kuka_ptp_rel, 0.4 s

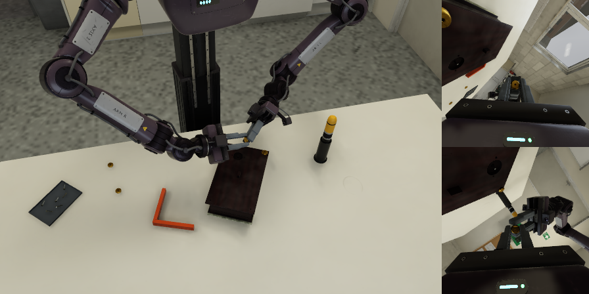R joints 53 49 -114 96 8 33 71, 340 -9 202, 0 97 -26, -86 13 49, 19. L joints 24 48 -106 102 45 10 -21, 338 12 197, 61 -77 -16, 50 22 84, 19. Torso joints 905. Base. Camera 1029 -370 1100, -59 24 -77, 39 92 -1

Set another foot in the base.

R: GRIP(0.0)
L: PTP_REL {A1 -0.07, A2 -0.07, A3 0.05, A4 -0.06, A5 0.03, A6 0.06, A7 0.20}
L: GRIP(32.2)
